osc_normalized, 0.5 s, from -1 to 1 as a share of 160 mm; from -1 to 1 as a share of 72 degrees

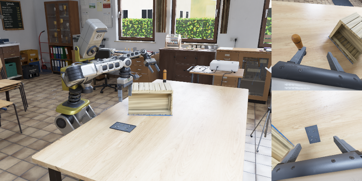R 417 -232 229, 0 1 -100, -16 -99 0, 110. L 441 528 230, 61 -35 -71, -51 -86 -1, 72. Base. Camera 846 -1460 662, -27 92 -29, 96 28 0

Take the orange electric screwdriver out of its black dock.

[0.061, -0.084, 0.333, 0.000, 0.000, 0.000, -1.00, 0.069, 0.462, -0.135, -0.093, -0.147, 0.007, -0.30, 0.000, 0.000, 0.000]
